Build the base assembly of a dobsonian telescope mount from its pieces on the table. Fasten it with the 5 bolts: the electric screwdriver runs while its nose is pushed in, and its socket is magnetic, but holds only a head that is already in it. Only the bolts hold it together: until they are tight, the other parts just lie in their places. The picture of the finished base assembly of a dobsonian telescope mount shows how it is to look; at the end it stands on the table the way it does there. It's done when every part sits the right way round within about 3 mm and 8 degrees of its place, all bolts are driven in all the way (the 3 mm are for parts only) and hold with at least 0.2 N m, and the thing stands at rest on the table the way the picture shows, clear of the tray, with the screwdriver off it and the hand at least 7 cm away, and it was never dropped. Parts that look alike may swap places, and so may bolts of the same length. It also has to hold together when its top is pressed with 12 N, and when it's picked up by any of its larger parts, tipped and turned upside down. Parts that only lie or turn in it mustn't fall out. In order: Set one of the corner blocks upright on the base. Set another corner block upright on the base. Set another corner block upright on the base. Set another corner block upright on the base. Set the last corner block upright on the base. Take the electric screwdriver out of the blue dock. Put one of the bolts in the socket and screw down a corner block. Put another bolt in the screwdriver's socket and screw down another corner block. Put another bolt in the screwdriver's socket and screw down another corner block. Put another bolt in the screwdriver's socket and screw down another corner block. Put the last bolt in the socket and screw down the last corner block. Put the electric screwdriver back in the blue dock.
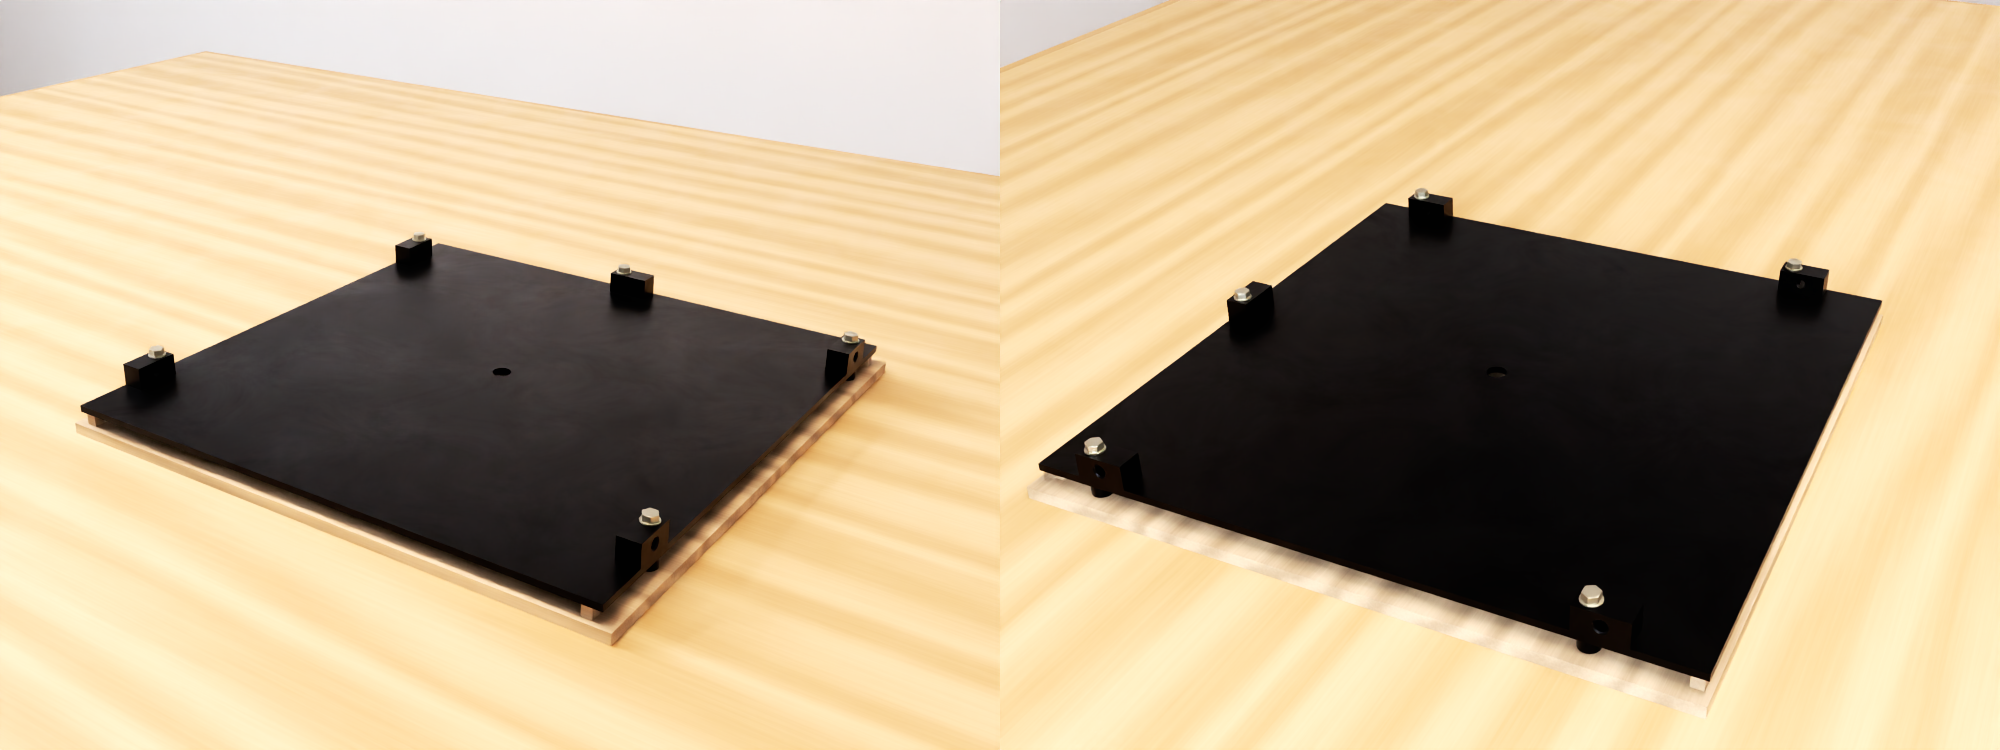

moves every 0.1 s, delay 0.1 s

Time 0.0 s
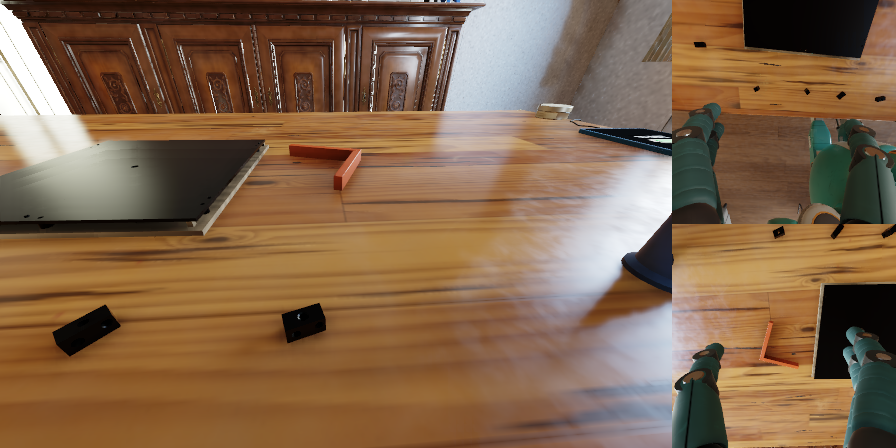C533 R491477313500600500400500494126t500425646i512574647m488574647e558451312 L417470275500600500600500507126t500575645i512426647m488426647e363440231

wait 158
R500498500 L500498500
R500491500 L500492499e500492499
R500482499501500500500 L500483499501500500500e501481496
R500475499e500474494 L500476499e502470492
R500471499501500500500e500472493 L500472499501500500500e503461489
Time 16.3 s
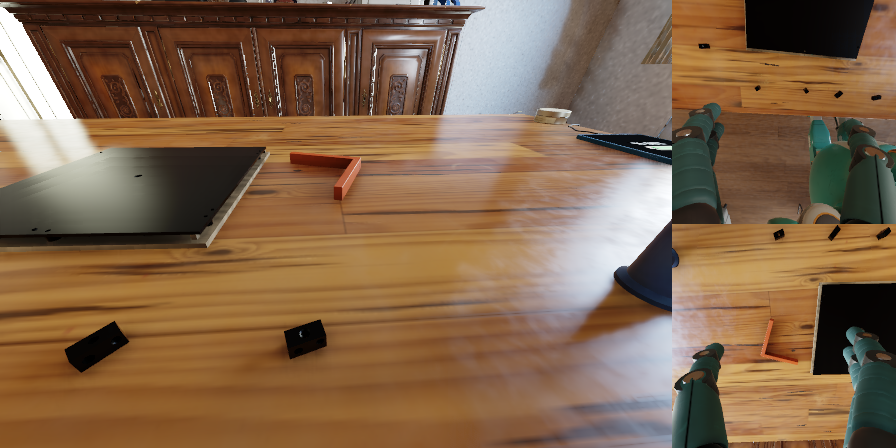C533 R492474313500600501400500493126t500425646i512574647m488574647e559449310 L418467274500600501600500507126t500575645i512426647m488426647e364438229

R500469499e500469491 L500469499e504454485
R500470499e500469489 L500470500e506446481
R500475500e500474487 L500474501e509440475
R500482501e499481487 L499483501e511441475
R500492501499500500500e499491490 L499491501498499500500e509457485
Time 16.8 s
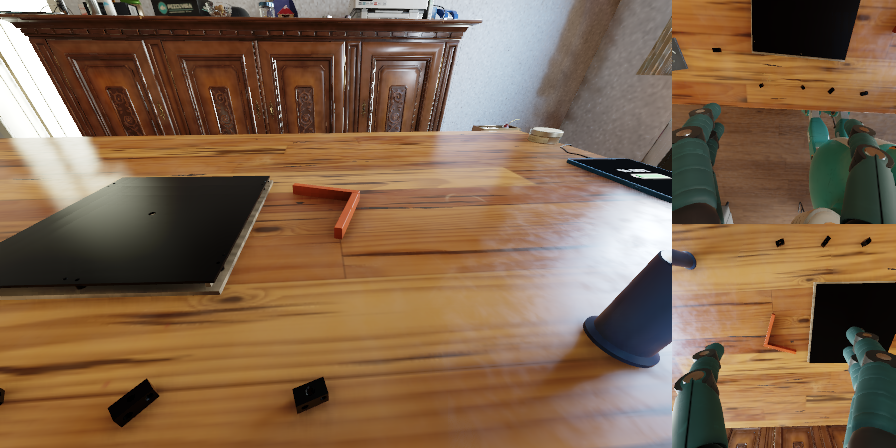C533 R492478314500600502400500494126t500425646i512574647m488574647e559453307 L418471275500600502600500507126t500575645i512426647m488426647e368434222

R500502502498500500500 L499500502
L499505503
hold
hold
hold
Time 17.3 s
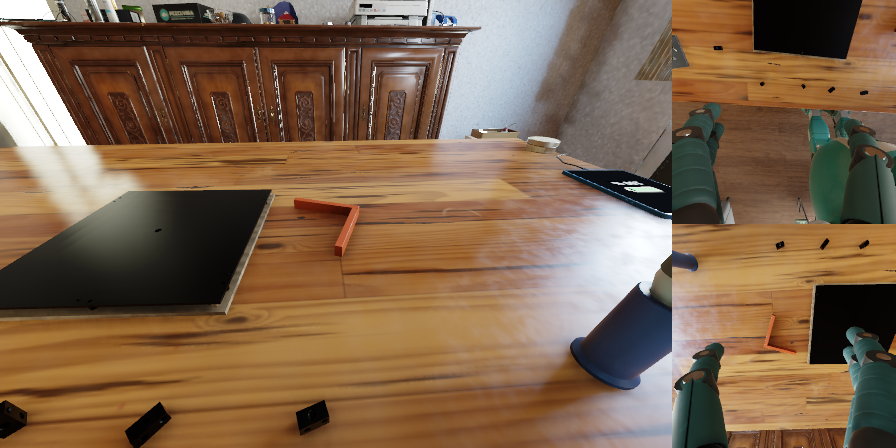C533 R489479311500600500400500493126t500425646i512574647m488574647e556453302 L415472272500600500600500507126t500575645i512426647m488426647e369424214

hold
R500500500
hold
hold
hold
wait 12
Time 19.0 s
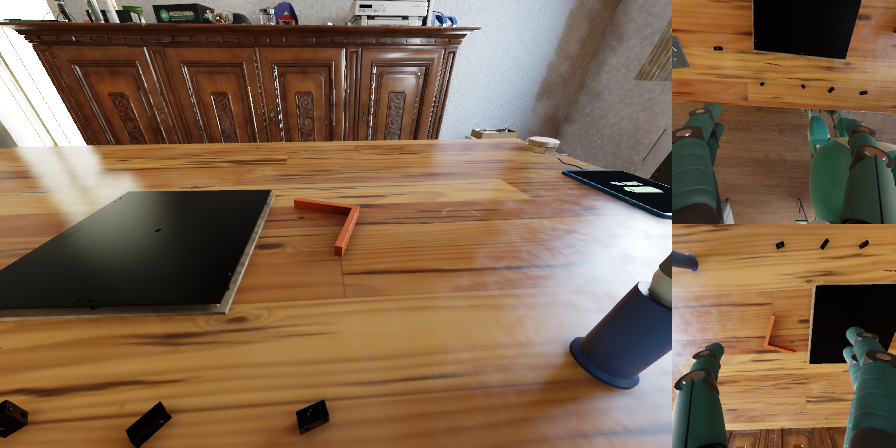C533 R489479311500600500400500493126t500425646i512574647m488574647e556453302 L415472272500600500600500507126t500575645i512426647m488426647e369424214

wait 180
B499501501
B496505509
B489512523
B481520537
B476526548
B473528553
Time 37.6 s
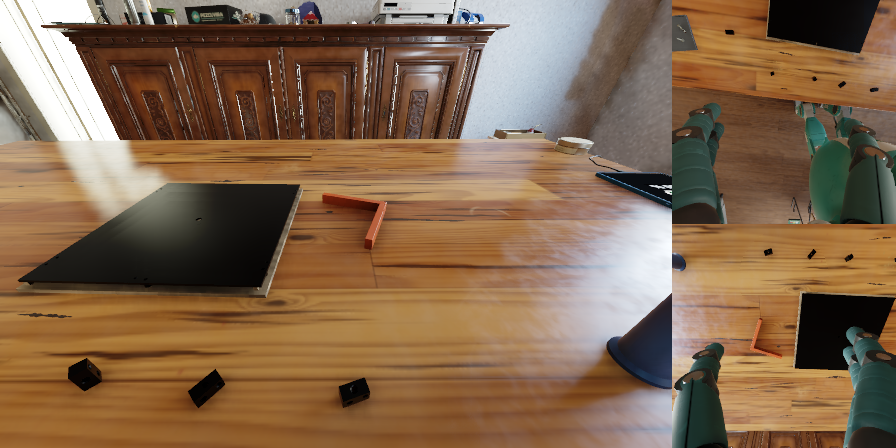C532 R487482312500600500400500492126t500425646i512574647m488574647e557455304 L413474272499600500600501509126t500575645i512426647m488426647e369426217

B474527552
B477525547
B482519536
B489511521
B497504508
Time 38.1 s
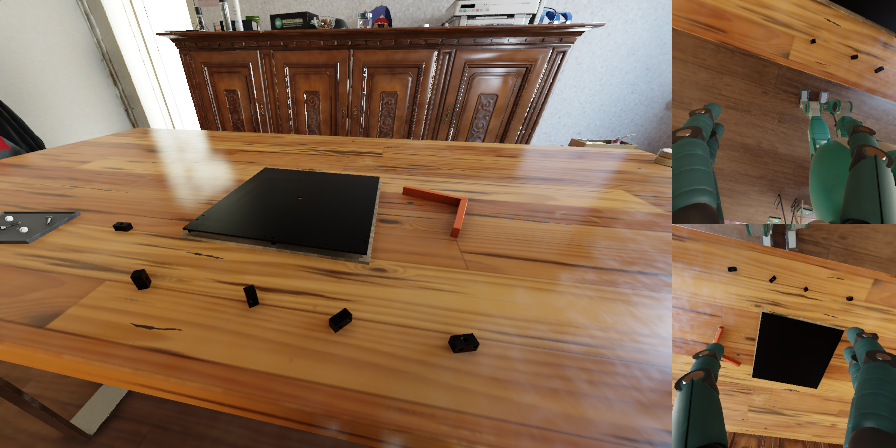C532 R488481310501600500400501493126t500425646i512574647m488574647e557454302 L414474270500600501600500508126t500575645i512426647m488426647e370426215

hold
hold
L500500500
hold
hold
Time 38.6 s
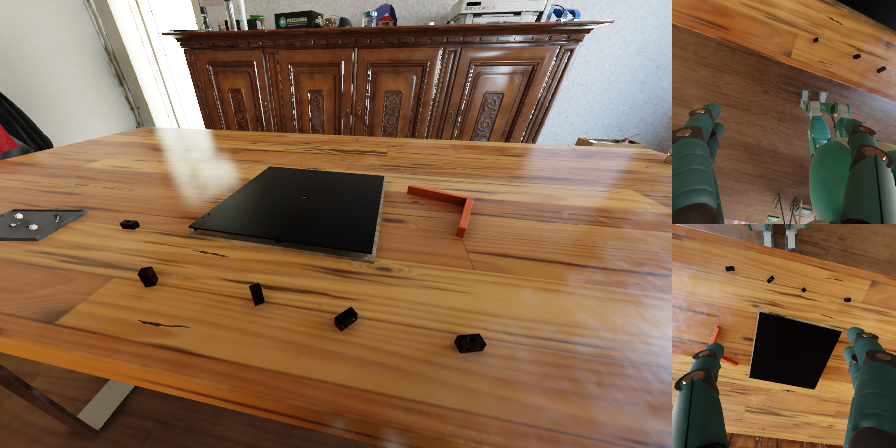C532 R490481310500600500400500493126t500425646i512574647m488574647e557454301 L416473271500600500600500507126t500575645i512426647m488426647e369426214

hold
hold
hold
hold
hold
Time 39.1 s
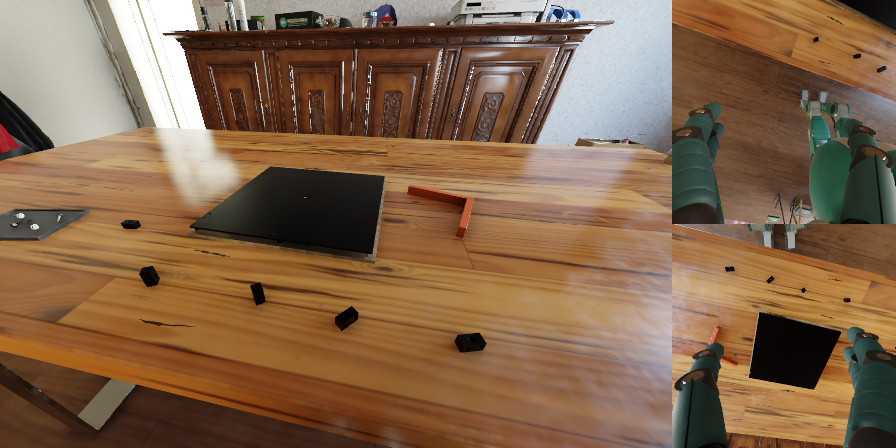C532 R490481310500600500400500493126t500425646i512574647m488574647e557454301 L416474272500600500600500507126t500575645i512426647m488426647e369426214

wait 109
L499501501
L497503503500500499500
L495505506501499498500
L493508508502499497500e493512501
L492511510502499496500
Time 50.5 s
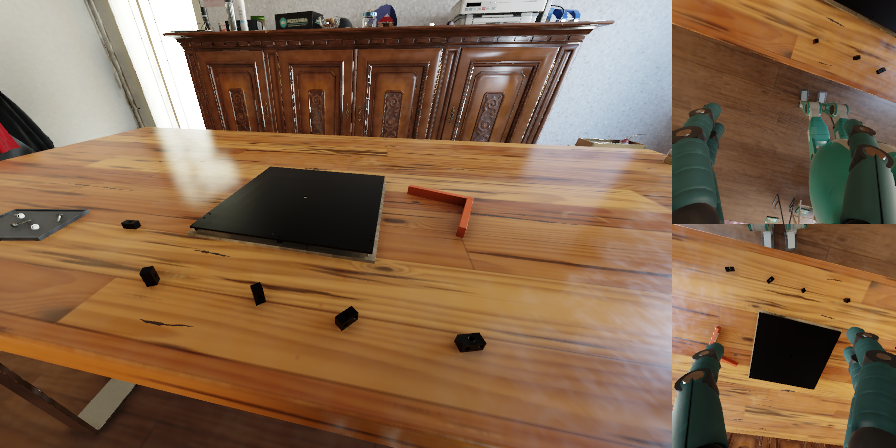C532 R490481311500600500400500493126t500425646i512574647m488574647e557454301 L415474273501600501600499507126t500575645i512426647m488426647e368428215

L491514513502499496500
L491518515501499495500e492521507
L493521517501500495500e492524509
L495525519501501495500e491528513
L498528521501502496500e492530518
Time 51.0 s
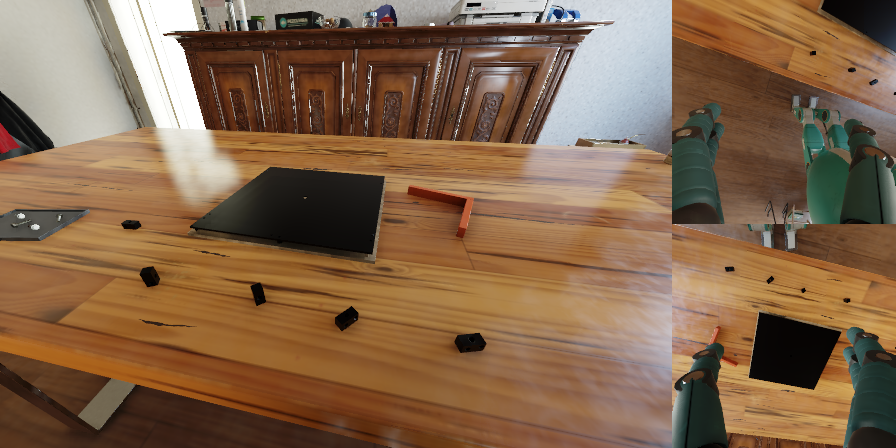C532 R490481311500600500400500493126t500425646i512574647m488574647e557455301 L410484280510599503599490509126t500575645i512426647m488426647e363439217

L502531522501504496500e495528521
Re500502500 L507536522500505497500e498530524
L512535523500506498500e501527527
Re499503502 L517537523500508499500e504526531
L520533522500509500500e507522531
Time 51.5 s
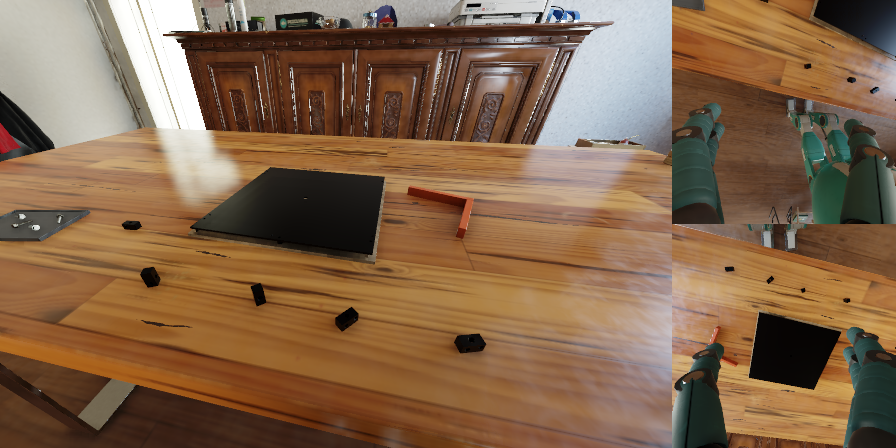C532 R490482311500600500400500493126t500425646i512574647m488574647e557456302 L413502292517599502599483501126t500575645i512426647m488426647e361456230

L523531520501510502500e510517532
L526538516499511503500e512519534
L526531517500512503500e514513533
L525525515501512504500e516508530
L524525511501512505500e516507528
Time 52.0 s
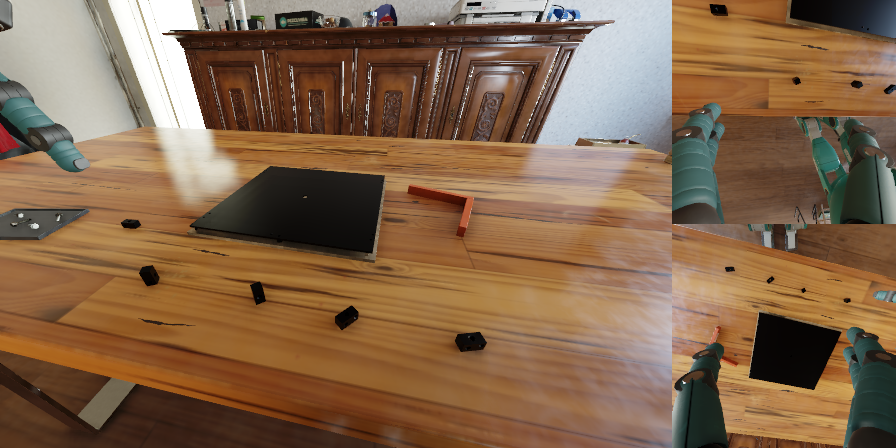C532 R490480311500600500400500493126t500425646i512574647m488574647e557454301 L425519303514599498597486481126t500575645i512426647m488426647e367465249

L522520510502511505500e516503525
L519519508502510505500e515503523
L516514507502509505500e514500519
L512512504501508505500
L509506504502506503500e509499511
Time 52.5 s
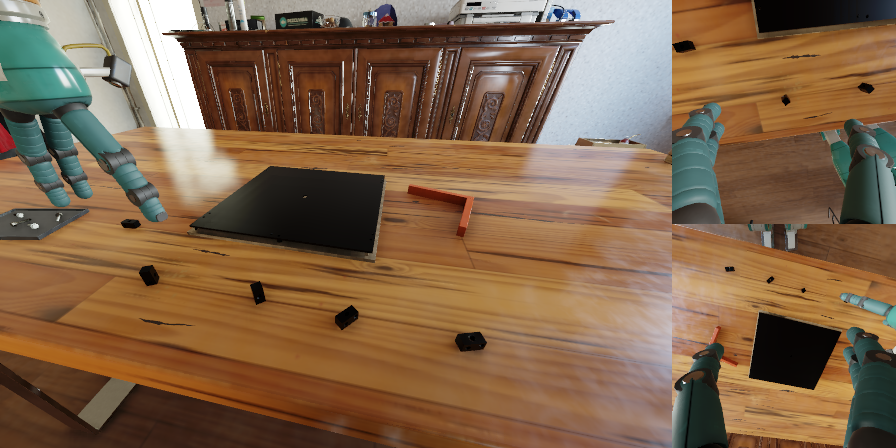C532 R490481311500600500400500494126t500425646i512574647m488574647e557454301 L436531308504600498592496462126t500575645i512426647m488426647e376467262

L506506502501504502500
L503502501
hold
hold
hold
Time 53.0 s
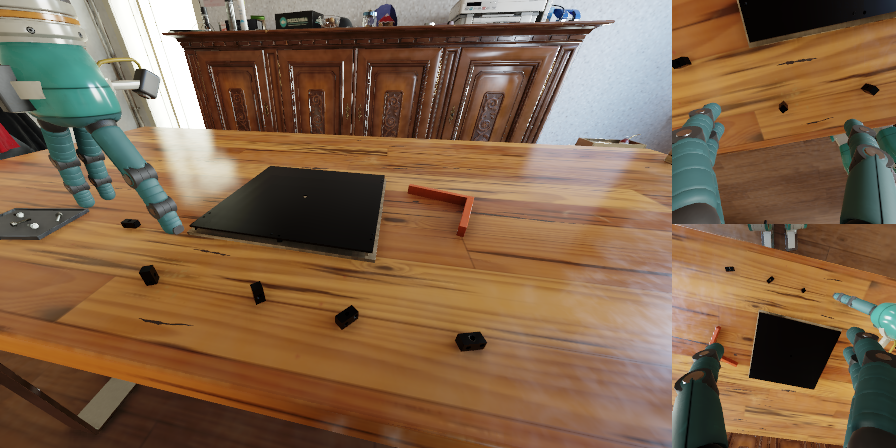C532 R490480311500600500400500493126t500425646i512574647m488574647e557454302 L439533310500600500590500456126t500575645i512426647m488426647e379467266

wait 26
R501500500 L500501500t500496500i500504500m500504500
R505501500e506498499 L500504500t500488500i500512500m500512500
R511503500e514495499 L500509500t500488500i500512500m500512500
R520505501e525491498 L499516500t500490500i500511500m500511500
R529508501e536489496 L499523499t500493500i500511500m500511500
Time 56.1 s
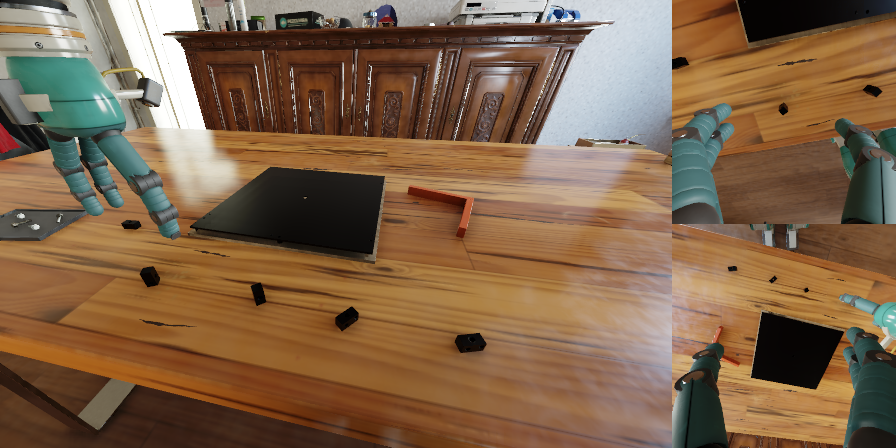C532 R493482310500600500400500493126t500425646i512574647m488574647e560453301 L439536309500600500590500456108t500563646i512438647m488438647e379469266

R539508500e546483491 L500523501t500495500i500511500m500511500
R546510500e552481485 L500523501t500495500i500511500m500511500
R548511500e552486482 L500518500t500494500i500511500m500511500
R548511500 L500512500t500492500i500511500m500511500
R549513501 L500507500t500492500i500511500m500511500
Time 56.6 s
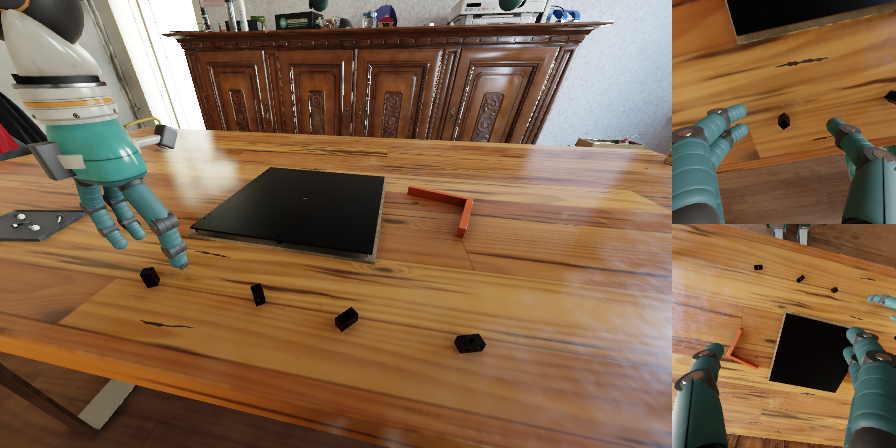C532 R516488311500600500400500493126t500425646i512574647m488574647e584446295 L439548309500600500590500456083t500554646i512454647m488454647e380474266

R549510501 Lt500491500i500512500m500512500
R549511501 Lt500491500i500511500m500511500
R549511501e539502472 L500500499t500491500i500505500m500505500
R548511501 Lt500491500i500504500m500504500
R549511500 Lt500489500
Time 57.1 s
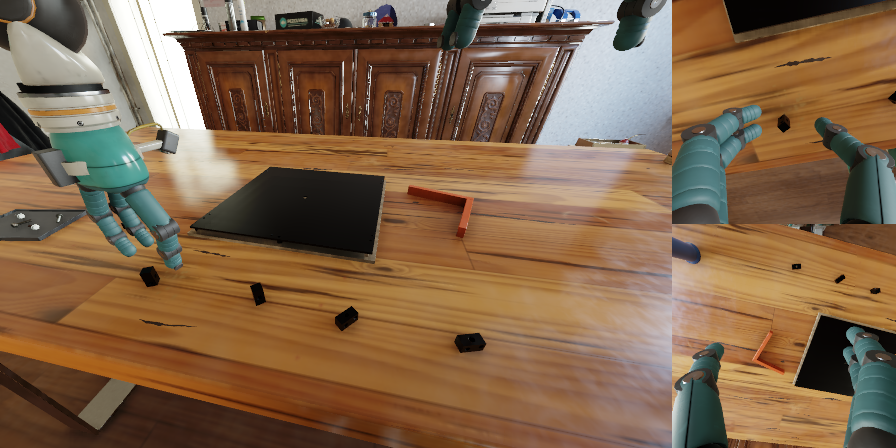C532 R543494311500600500400500493126t500425646i512574647m488574647e608449282 L439548310500600500590500456056t500541646i512468647m488468647e380475266

R548512500 Lt500495499i500506499m500506499
R548511501 Lt500487497i500512497m500512497
R543510501 Lt500497500i500499500m500499500
R535508501 Li500496501m500496501
R524506501 Lt500503501i500494501m500494501
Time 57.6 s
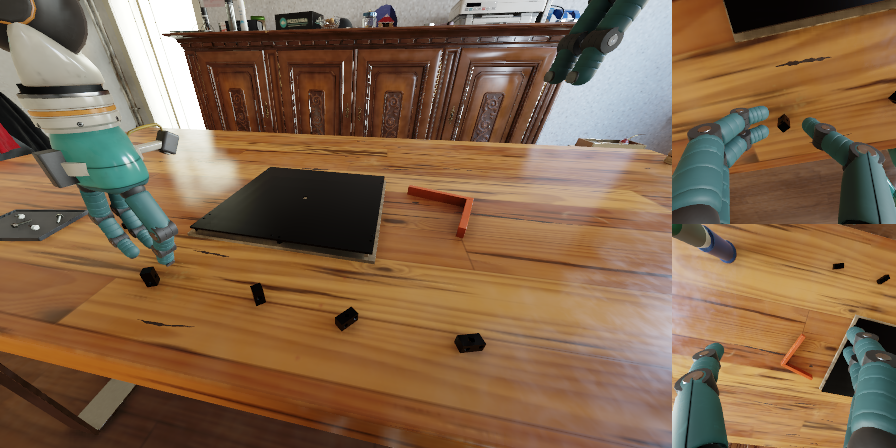C532 R568500311500600500400500493126t500425646i512574647m488574647e624449265 L439548310500600500590500456038t500529645i512474646m488474646e380475266

R516504500
R508502500
hold
hold
hold
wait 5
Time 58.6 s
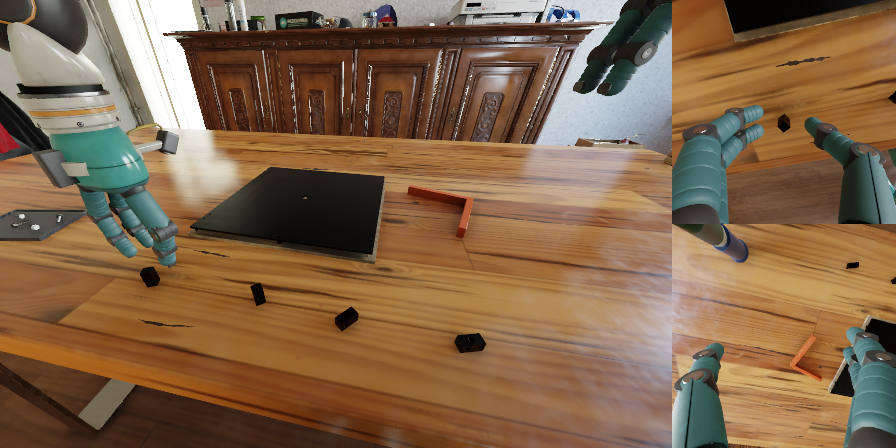C532 R574501311500600500400500493126t500425646i512574647m488574647e627449259 L439548310500600500590500456044t500531646i512470646m488470646e380475266

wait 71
L500500500500499500500t500498500i500501500m500501500
L500500500500494500500t500499500
L500500500501488500500
L500500499502480500500i500501500m500501500
L500501498502471500500t500499500
L499501498503463500500t500495499i500503500m500503500
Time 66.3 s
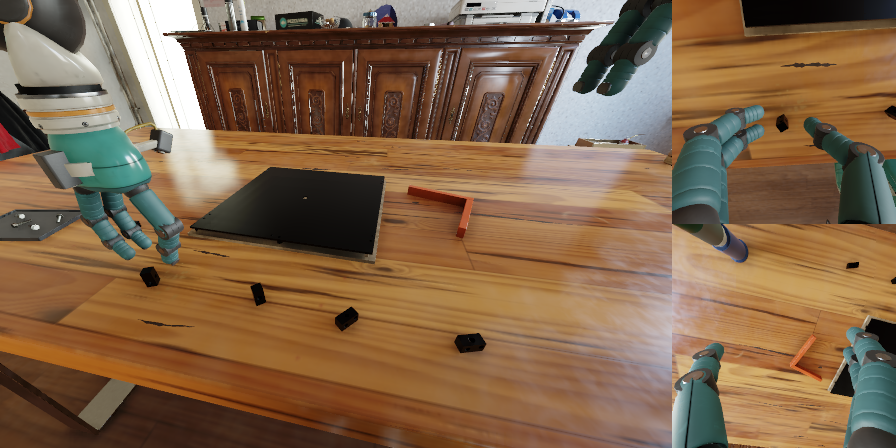C532 R574501311500600500400500493126t500425646i512574647m488574647e627449259 L439548309500600501596500473042t500530646i512471646m488471646e380476265

L499501498503459500500t500492498i500506499m500506499
L499500497503458499500t500488497i500509498m500509498
L500500497504457499500t500494499i500505499m500505499
L499501497504456498500t500505502i500497501m500497501e497502497
Re500497500 L500501498504456497500t500507502i500496501m500496501
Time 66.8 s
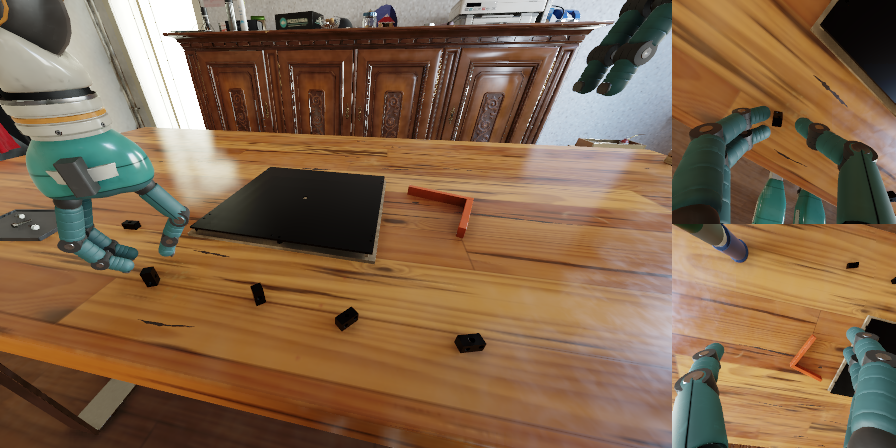C532 R574501311500600500400500493126t500425646i512574647m488574647e627449259 L439549308498600507589499546024t500520643i512479645m488478645e378478263

L500500498504457497500i500497501m500497501
L499500498505457497500t500501500
L500501497505458496500
L500501497504457495500
L500501497504457495500t500496499i500503499m500503499
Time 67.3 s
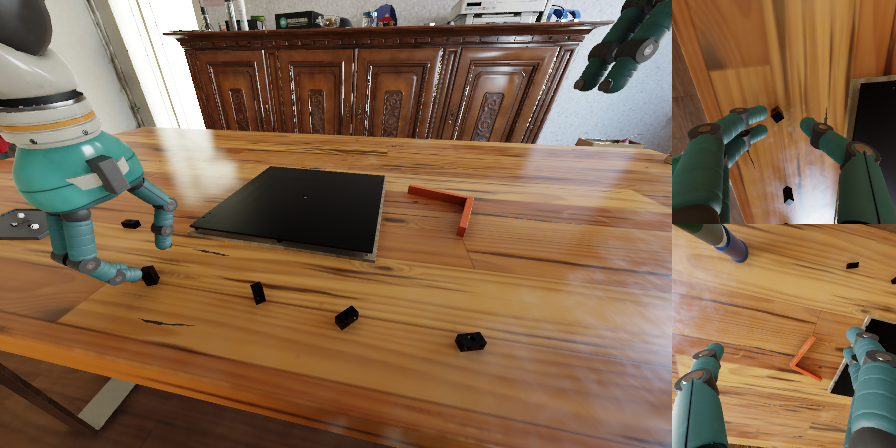C532 R574501311500600500400500493126t500425646i512574647m488574647e627447259 L438549307496599513526488596034t500526645i512475646m488475646e377481261

L500501497505457494500t500492498i500506499m500506499
L499501497506457494500t500487496i500510497m500510497
L499501498505458493500t500490497i500508498m500508498
L499500498505458493500t500505502i500498501m500498501e499509494
L500501497506458493500
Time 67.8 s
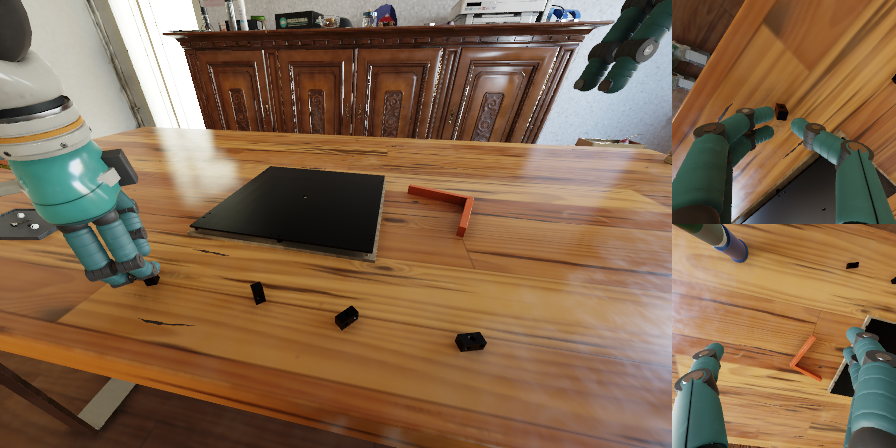C532 R574501312500600500400500493126t500425646i512574647m488574647e627447259 L438549306495598519448481583014t500515642i512483644m488483644e376487258

L500502498506459492500i500495502m500495502
L499503498505462492500
L499505498504470493500
L500508498503477495500e501509495
L500510499502486497500
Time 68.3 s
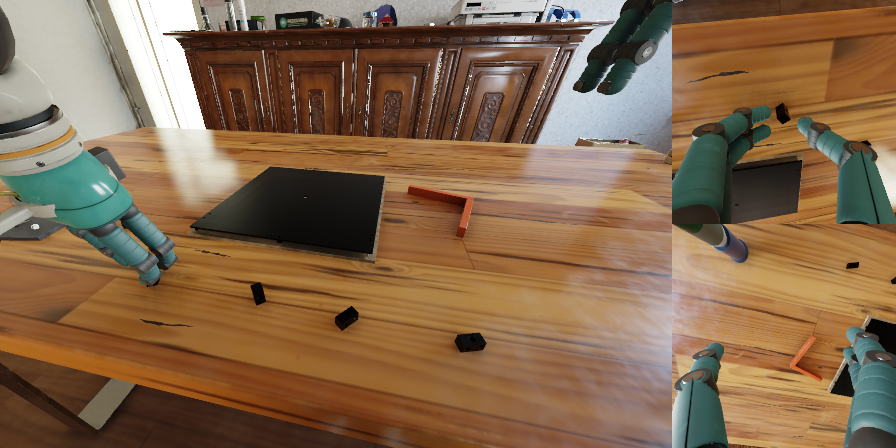C532 R574501311500600500400500493126t500425646i512574647m488574647e627448259 L438551305493597524404487526027t500523645i512478646m488478646e377494254

L500510500501494499500
L500508500
L500504500
L500502499500500500500
hold
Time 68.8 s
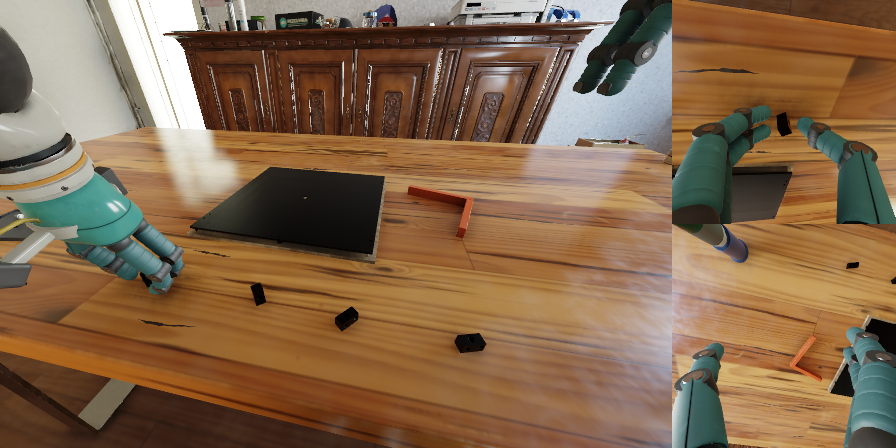C532 R574501311500600500400500493126t500425646i512574647m488574647e627448259 L437555305492597525401489513028t500523645i512478646m488478646e377497253

L500500500
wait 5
Lt500496500i500504500m500504500
hold
Lt500496500i500504500m500504500
Lt500496500i500504500m500504500
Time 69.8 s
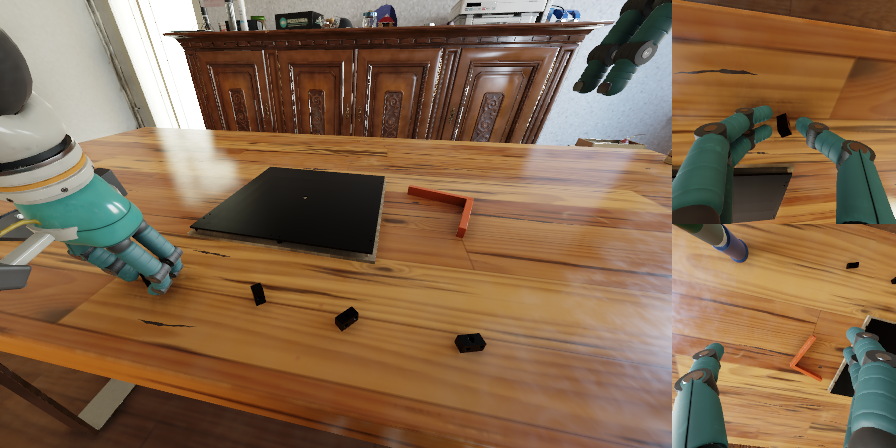C532 R574501311500600500400500493126t500425646i512574647m488574647e627448259 L437555305492597525401489513023t500520645i512481646m488481646e377497253

Lt500496500i500504500m500504500
Lt500496500i500504500m500504500
Lt500496500i500505500m500505500
Lt500496500i500504500m500505500
Lt500496500i500505500m500505500
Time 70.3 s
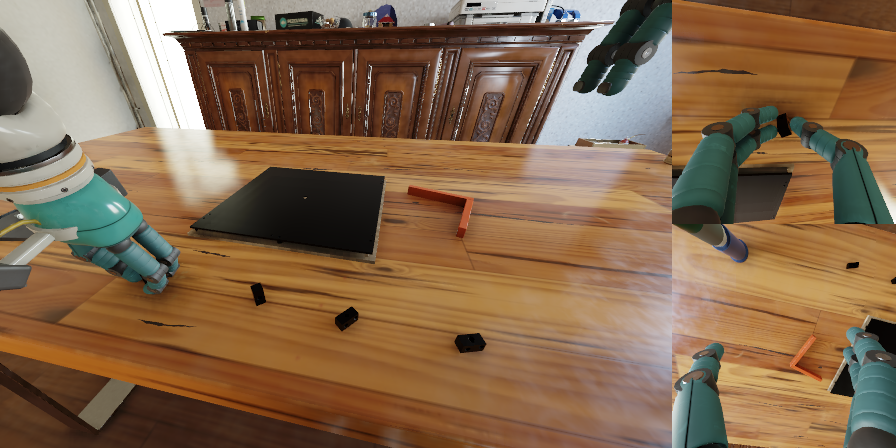C532 R574501311500600500400500493126t500425646i512574647m488574647e627448259 L437555305492597525401489513011t500515645i512486646m488486646e377497253

Lt500496500i500505500m500505500
Lt500501500i500505500m500499500
Li500505500m500499499
Lt500498499i500501500m500503499
Lt500493498i500502498m500506498
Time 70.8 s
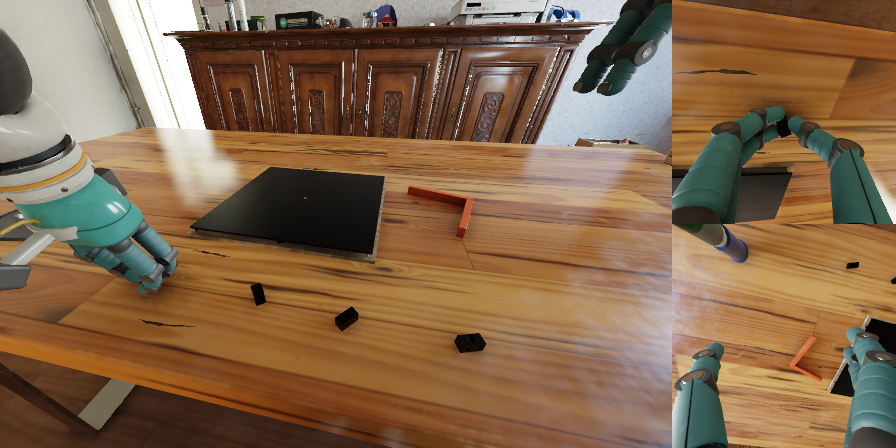C532 R574501311500600500400500493126t500425646i512574647m488574647e627448259 L437555305492597525401489513006t500513646i512493647m488488647e377497253

Lt500492497i500502498m500508498
Lt500493498
Lt500495498
Lm500508497
hold
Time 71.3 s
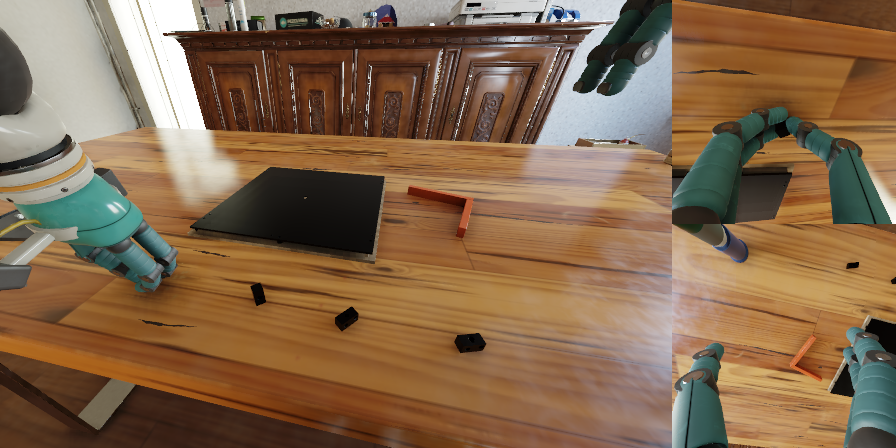C532 R574501311500600500400500493126t500425646i512574647m488574647e627448259 L437555305492597525401489513001t500510645i512496645m488489647e377497253

hold
L500498500
L500496500500499498500
L500494500499495494500
L499493500497491490500
L498493502494487485500
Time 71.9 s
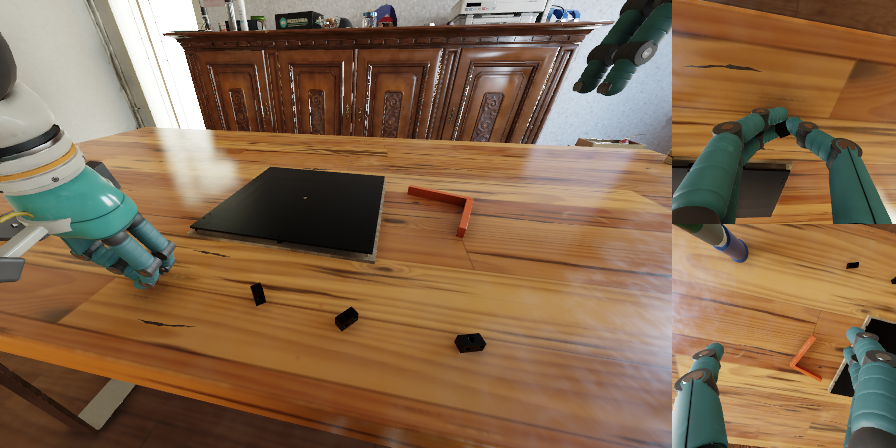C532 R574501311500600500400500493126t500425646i512574647m488574647e627448259 L438553304497597523400495508001t500511645i512496645m488489647e376496252

L497494502491482479500
L497496502489479476500
L496498503486477476500
L497499503484477476500
L497500502482478476500
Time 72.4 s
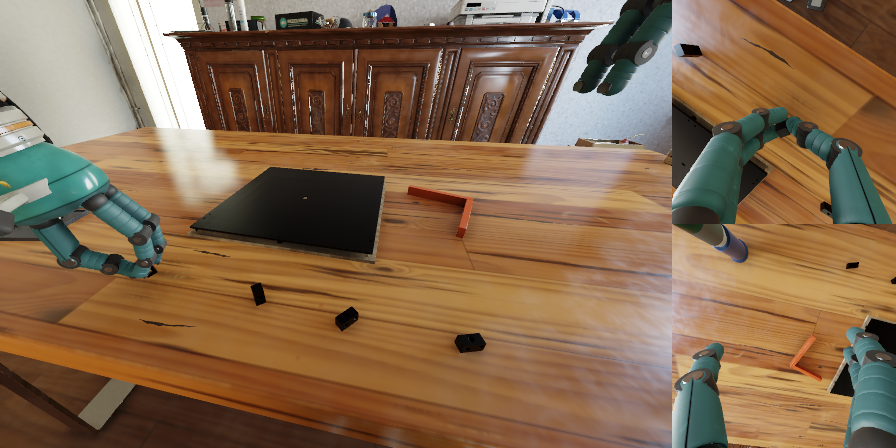C532 R574501311500600500400500493126t500425646i512574647m488574647e627448259 L437551305531595508411532468001t500511645i512496645m488489647e371496243

L497502502480479477500
L497504502478480479500m500509497
L497506502477482480500
L498507502479484482500
L499508501483488487500
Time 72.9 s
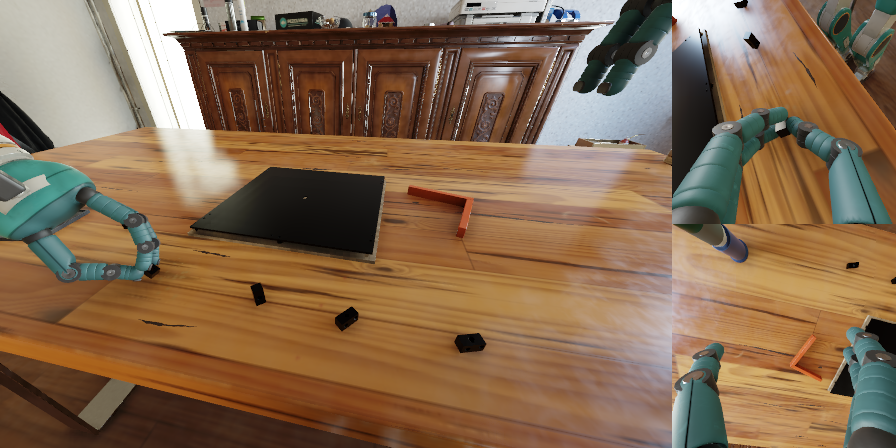C532 R574501311500600500400500493126t500425646i512574647m488574647e627448259 L436552306567574493447540425001t500511645i512496645m488489647e373502240

L499507500488493492500
L499506500493497495500
L500505500497499498500
L500504500
L500502500
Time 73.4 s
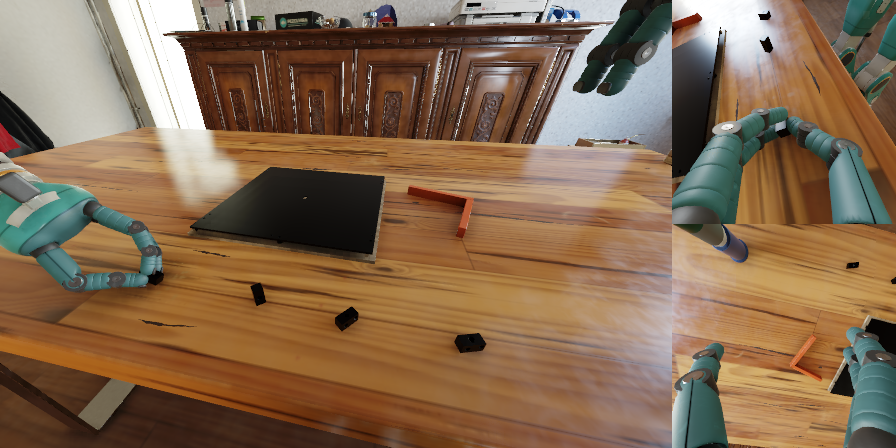C532 R574501311500600500400500493126t500425646i512574647m488574647e627448259 L436555306576564488460532414001t500511645i512496645m488489647e376507241

hold
Lt500496499
Lm500509496
hold
Lt500495498
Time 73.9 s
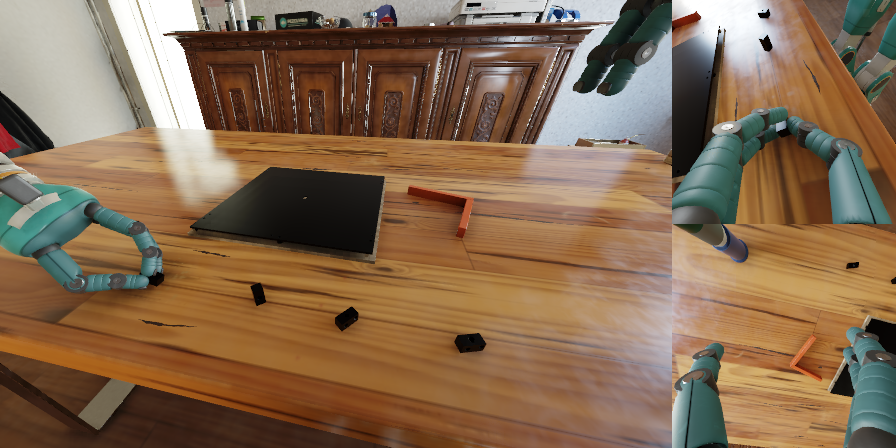C532 R574501311500600500400500493126t500425646i512574647m488574647e627448259 L436555306576564488459532414001t500511646i512496645m488490647e376507241

Lm500507497
hold
hold
Lm500508497
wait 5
Lt500497499m500505498
Lt500499500m500501500
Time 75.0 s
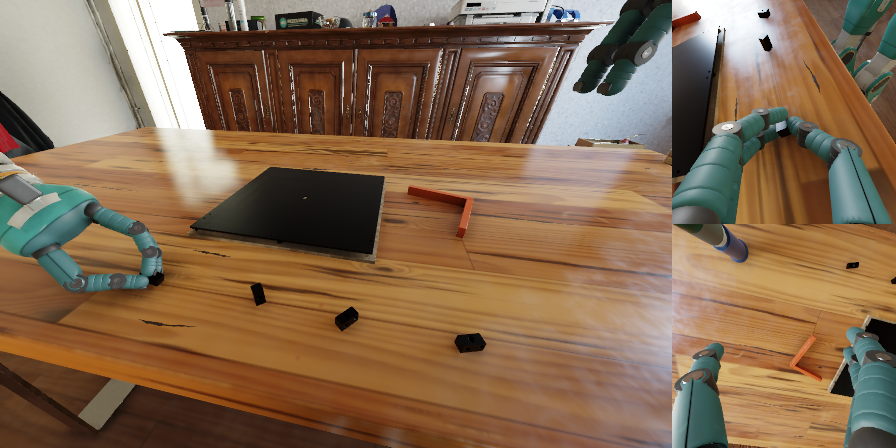C532 R574501311500600500400500493126t500425646i512574647m488574647e627448259 L436555306576564488459532414001t500511645i512496645m488490647e376507241

Lt500501500i500499500m500499500
Lt500503500i500497500m500498500
Lt500504499i500495500m500497499
Lt500506500i500491501m500494500
Lt500509500i500486502m500490500
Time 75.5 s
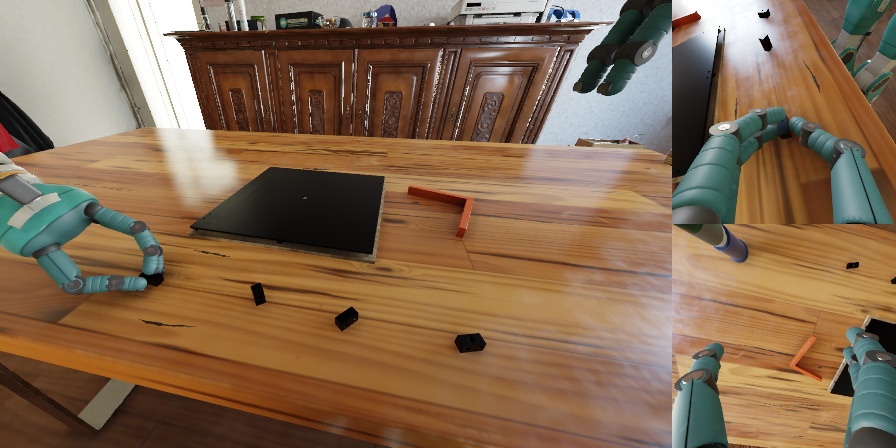C532 R574501311500600500400500493126t500425646i512574647m488574647e627448259 L436555306576565488459532414008t500515645i512492645m488487647e376507241

Lm500492500
Li500492501
L500501500t500504500i500496500
hold
Lt500504501
L500500500t500504501i500499500
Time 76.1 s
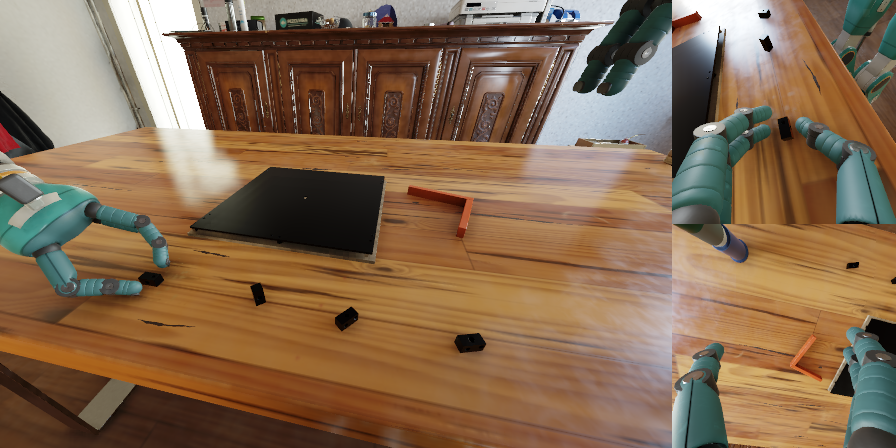C532 R574501311500600500400500493126t500425646i512574647m488574647e627448259 L436555306576564488459532414026t500521645i512479646m488478647e376507241

L500498500
L500496500501500501500t500505501i500499500
L500493500503502503500t500504501
L500491501506504506500t500501500i500499500m500499500
L501491501509508510500t500498500
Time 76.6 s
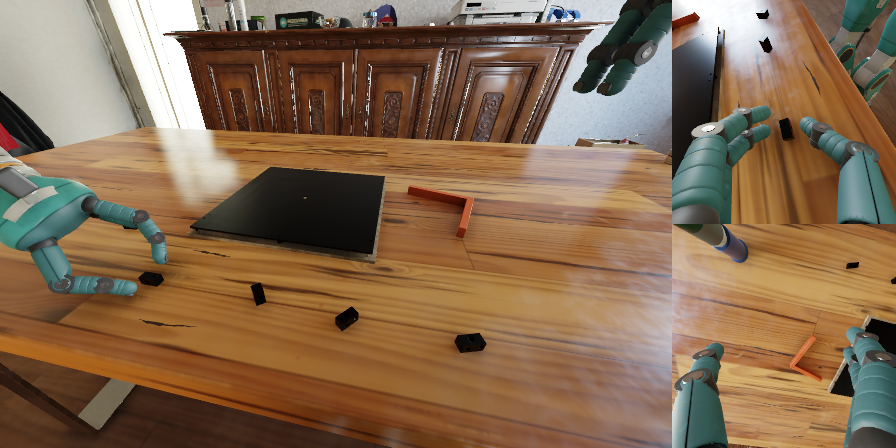C532 R574501311500600500400500493126t500425646i512574647m488574647e627448259 L436553306573567489457533416031t500526646i512478646m488478647e375506241

L502493501512511514500t500498500i500499500m500499500
L502495502514515518500
L502497502515517520500t500501500i500499500m500499500
L502497502514519521500t500501500i500499500
L502497501512520522500i500499500m500499500
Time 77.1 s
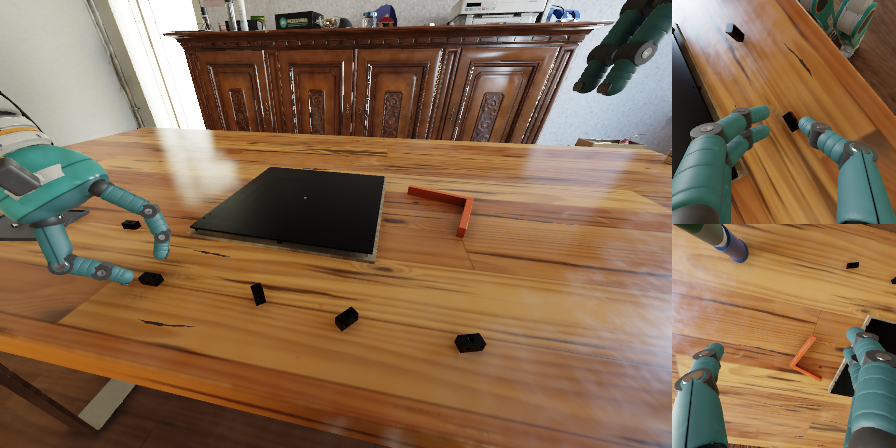C532 R574501311500600500400500493126t500425646i512574647m488574647e627448259 L436551307546588493427533440031t500525646i512477646m488477647e373498245

L503498502511521522500
L503499502509520521500
L503499501506517518500
L501499501504513514500
L501500500502510510500
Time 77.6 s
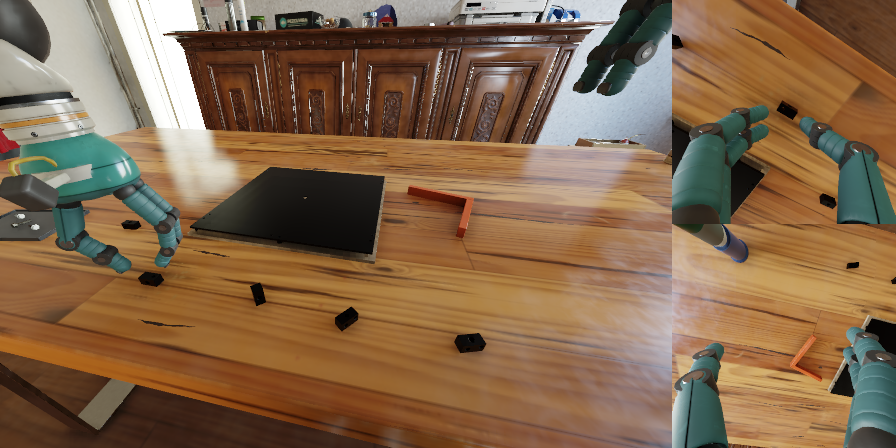C532 R574501311500600500400500493126t500425646i512574647m488574647e627448259 L436550308508600499403508475032t500525646i512476647m488476647e378493256

L501500500501506507500
hold
hold
hold
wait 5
Lt500501500i500499500m500499500
